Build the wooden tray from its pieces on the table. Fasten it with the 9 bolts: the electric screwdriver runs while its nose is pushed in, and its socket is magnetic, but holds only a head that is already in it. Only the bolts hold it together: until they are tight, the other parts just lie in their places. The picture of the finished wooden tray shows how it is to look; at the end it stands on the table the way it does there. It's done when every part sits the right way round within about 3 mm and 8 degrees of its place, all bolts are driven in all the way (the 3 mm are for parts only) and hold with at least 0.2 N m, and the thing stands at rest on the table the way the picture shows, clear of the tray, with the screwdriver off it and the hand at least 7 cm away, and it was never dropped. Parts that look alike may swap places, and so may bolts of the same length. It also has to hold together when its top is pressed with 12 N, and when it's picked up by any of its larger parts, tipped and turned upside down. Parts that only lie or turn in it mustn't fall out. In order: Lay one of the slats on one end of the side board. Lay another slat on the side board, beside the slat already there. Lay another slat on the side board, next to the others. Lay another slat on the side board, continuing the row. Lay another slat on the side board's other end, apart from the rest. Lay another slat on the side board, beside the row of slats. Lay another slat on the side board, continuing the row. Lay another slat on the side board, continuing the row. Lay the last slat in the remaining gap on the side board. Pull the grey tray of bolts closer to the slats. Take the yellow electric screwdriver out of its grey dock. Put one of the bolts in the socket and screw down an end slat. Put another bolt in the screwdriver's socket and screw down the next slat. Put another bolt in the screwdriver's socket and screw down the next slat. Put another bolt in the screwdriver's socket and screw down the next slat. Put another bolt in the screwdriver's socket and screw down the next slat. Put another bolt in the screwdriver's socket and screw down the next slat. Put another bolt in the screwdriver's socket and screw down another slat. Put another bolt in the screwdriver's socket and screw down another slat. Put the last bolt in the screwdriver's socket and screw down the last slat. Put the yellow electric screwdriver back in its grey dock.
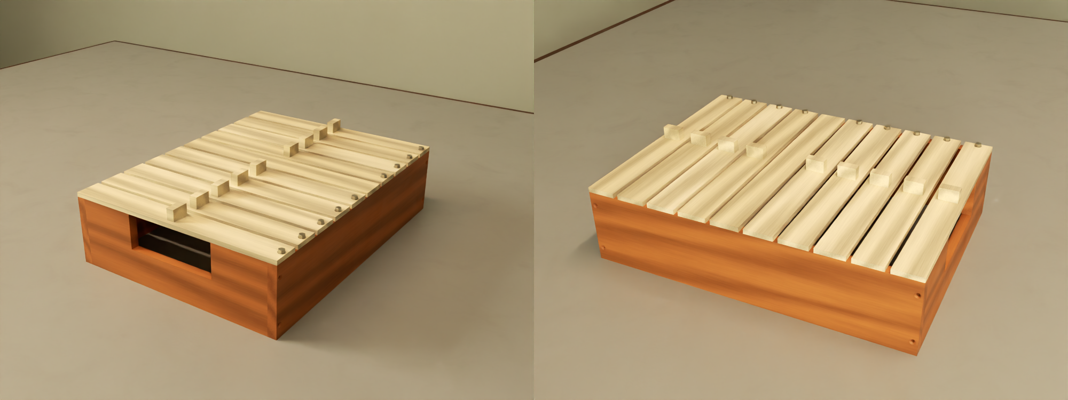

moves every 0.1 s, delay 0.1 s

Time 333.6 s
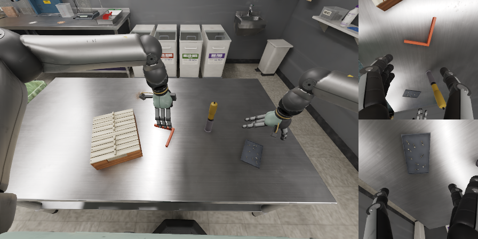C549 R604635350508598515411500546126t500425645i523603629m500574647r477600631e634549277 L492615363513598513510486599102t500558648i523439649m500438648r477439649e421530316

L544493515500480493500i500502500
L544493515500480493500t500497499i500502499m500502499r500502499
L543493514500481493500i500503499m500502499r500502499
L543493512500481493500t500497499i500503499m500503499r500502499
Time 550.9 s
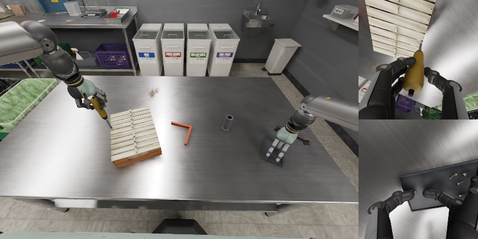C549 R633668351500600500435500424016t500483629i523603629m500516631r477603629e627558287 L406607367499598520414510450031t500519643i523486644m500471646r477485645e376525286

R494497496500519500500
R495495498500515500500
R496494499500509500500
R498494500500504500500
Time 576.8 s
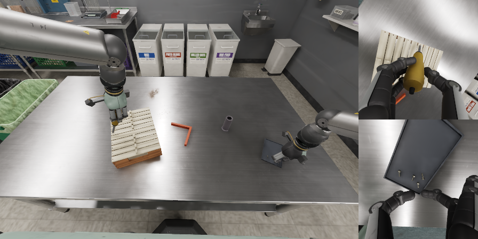C549 R627665327499600500599501511011t500485628i523600632m500513631r477599633e639550267 L431610355469594512449472582030t500519644i523487644m500471646r477486645e405508301

L498500499
L498501499
L498501499
L498501499
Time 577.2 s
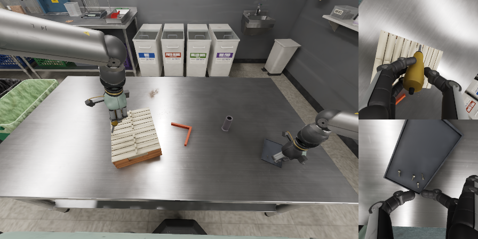C549 R627665327499600500599501511011t500485628i523600632m500513631r477599633e639550267 L430610356469594512449472582030t500519644i523487644m500471646r477486645e405508302

hold
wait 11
L498499499
L492496503498499496500
L484493506497499492500
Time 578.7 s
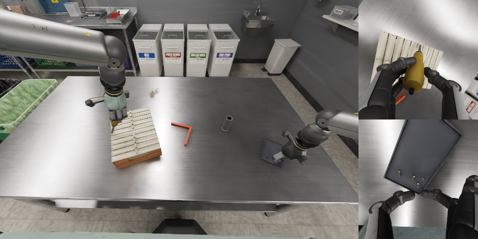C549 R627665327499600500599501511011t500485628i523600632m500513631r477599633e639550267 L430610356469594512449473582030t500519644i523487644m500471646r477486645e404509301

R499498499 L477491507497499487500
L472491505496500484500
L469493504497500483500e467508481
L469494504497500483500
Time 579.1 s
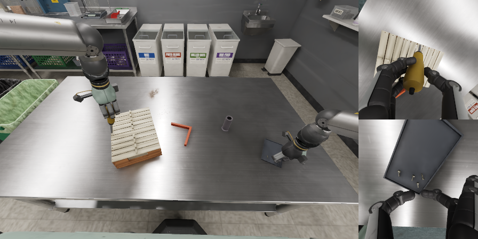C549 R627665327499600500599501511011t500485628i523600632m500513631r477599633e639550267 L421607359489599506444489582030t500519644i523487644m500471646r477486645e390511293

L470497505497500483500
L472498505497500484500e479521492
L481498502498500489500
hold
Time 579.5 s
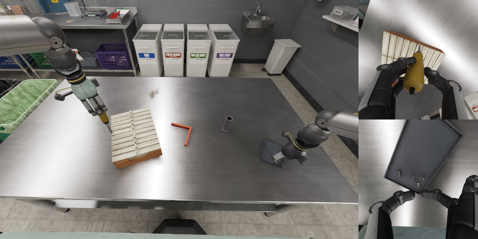C549 R627665327499600500599501511011t500485628i523600632m500513631r477599633e639550267 L409607361513599501443506582030t500519644i523487644m500471646r477486645e381519288

hold
hold
L500497499
hold
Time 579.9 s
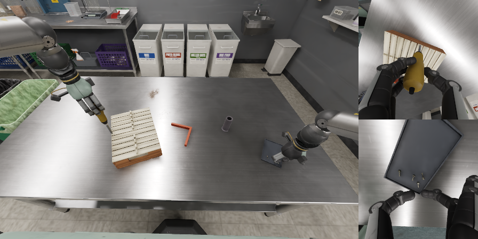C549 R627665327499600500599501511011t500485628i523600632m500513631r477599633e639550267 L408607361514599501444507582030t500519644i523487644m500471646r477486645e381519288

hold
hold
hold
hold
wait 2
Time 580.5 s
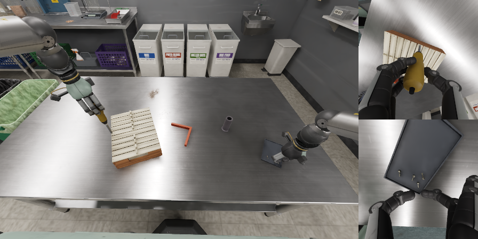C549 R627665327499600500599501511011t500485628i523600632m500513631r477599633e639550267 L408607361514599501444507582030t500519644i523487644m500471646r477486645e381519288

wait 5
L500500499
L499503499
L499505499
L499505499
L499505498
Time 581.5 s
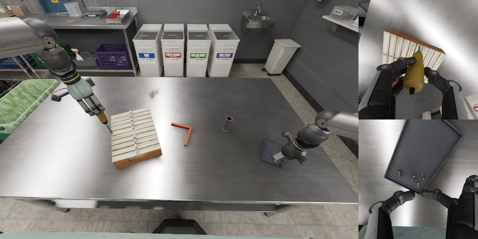C549 R627665327499600500599501511011t500485628i523600632m500513631r477599633e639550268 L408608361514599501444507582030t500519644i523487644m500471646r477486645e381520289

hold
L498504499
L498504499
hold
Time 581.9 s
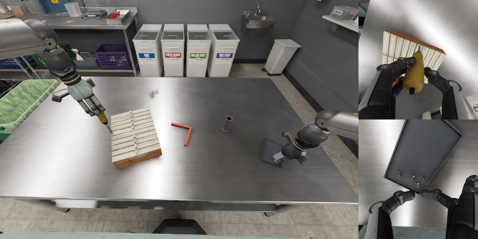C549 R627666327499600500599501511011t500485628i523600632m500513631r477599633e639550268 L408608361514599501444507582030t500519644i523487644m500471646r477486645e381520289

L499504498
hold
hold
hold
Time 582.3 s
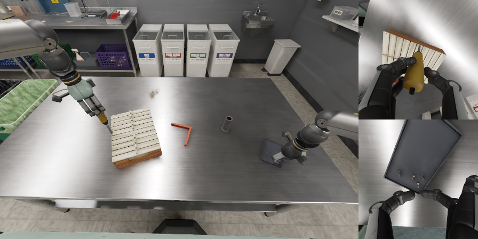C549 R627666327499600500599501511011t500485628i523600632m500513631r477599633e639550268 L408608361514599501444507582030t500519644i523487644m500471646r477486645e381520289

hold
hold
L500504498
hold
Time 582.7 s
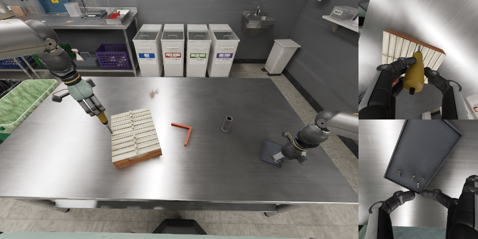C549 R627666327499600500599501511011t500485628i523600632m500513631r477599633e639550268 L408608361514599501444507582030t500519644i523487644m500471646r477486645e381520289

hold
hold
hold
hold
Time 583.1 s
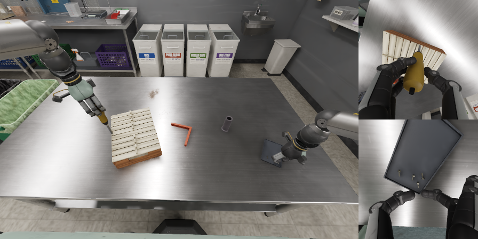C549 R627665327499600500599501511011t500485628i523600632m500513631r477599633e639550268 L408609361514599501444507582030t500519644i523487644m500471646r477486645e381520289

L498503499
hold
hold
L499504498
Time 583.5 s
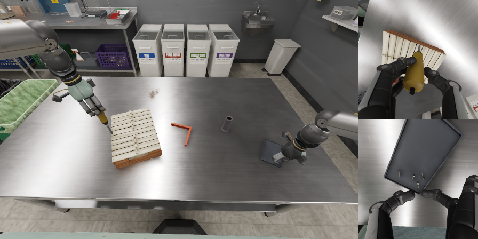C549 R627665327499600500599501511011t500485628i523600632m500513631r477599633e639550268 L408609362514599501444507582030t500519644i523487644m500471646r477486645e381520289

hold
hold
hold
hold
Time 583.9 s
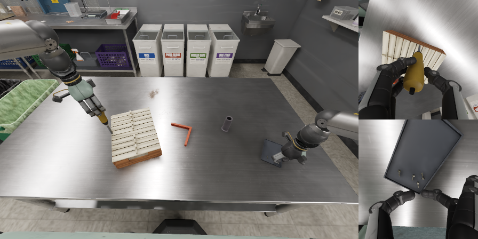C549 R627665327499600500599501511011t500485628i523600632m500513631r477599633e639550268 L408609362514599501444507582030t500519644i523487644m500471646r477486645e381520289

L499504498
hold
hold
L498504498
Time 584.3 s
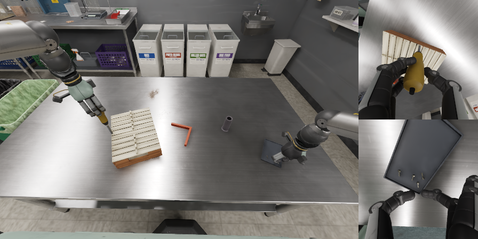C549 R627665327499600500599501511011t500485628i523600632m500513631r477599633e639550268 L408609361514599501444507582030t500519644i523487644m500471646r477486645e381520289

hold
hold
hold
hold
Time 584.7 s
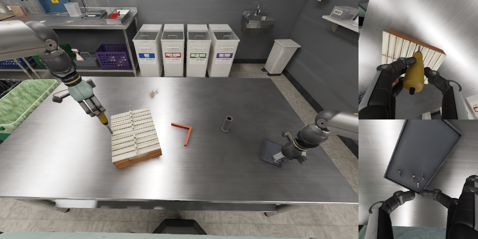C549 R627665327499600500599501511011t500485628i523600632m500513631r477599633e639550268 L408609361514599501444507582030t500519644i523487644m500471646r477486645e380520289

hold
hold
hold
hold
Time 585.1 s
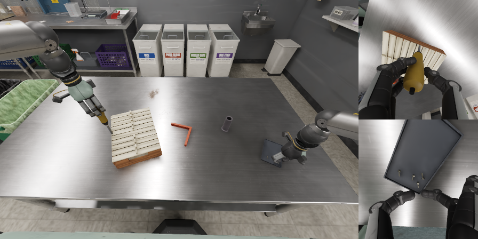C549 R627665327499600500599501511011t500485628i523600632m500513631r477599633e639550268 L408609361514599501443507582030t500519644i523486644m500471646r477487644e380520289

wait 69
Lr500505498
hold
hold
hold
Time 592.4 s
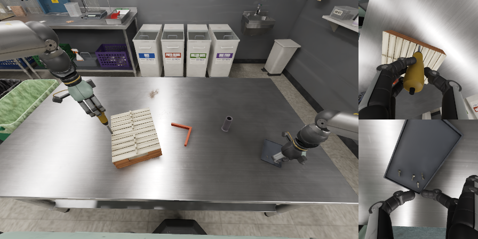C549 R627665327499600500599501511011t500485628i523600632m500513631r477599633e639550268 L408609361514599501444507582030t500519644i523487644m500471646r477486645e380520289

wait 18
Lm500532488
hold
hold
Lr500505499
hold
hold
hold
hold
hold
hold
hold
hold
hold
hold
hold
hold
hold
hold
R499499499500502500500
R499499499500506500500 Lr500506498
R499499499500513499500
R499499500500523499500
R499499500500532500500m500501500e501508498
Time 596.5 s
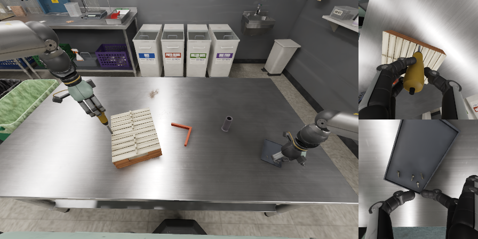C549 R627665327500600500600500496011t500485628i523600632m500513631r477599633e639551268 L408609361514599501444507582030t500519644i523487644m500471646r477486645e380520289

R500500499500539500500 Le501502502
R500500500500543500500t500499501e500507499
R499500502501544500500 L499503499e501499503
R499502499500545500500m500501500e500508500 Li500506498
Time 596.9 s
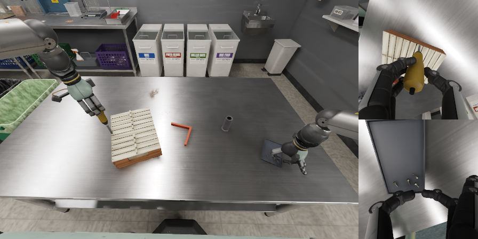C549 R627664328500600500581500441012t500484629i523600632m500514631r477599633e639551267 L408608361514599501444507582030t500519644i523487644m500471646r477486645e381519289

R499498501500545500500t500499500
R500501499499546499500
R499499502500546499500 Li500507497
R499500501500546500500t500499500 Lr500504499
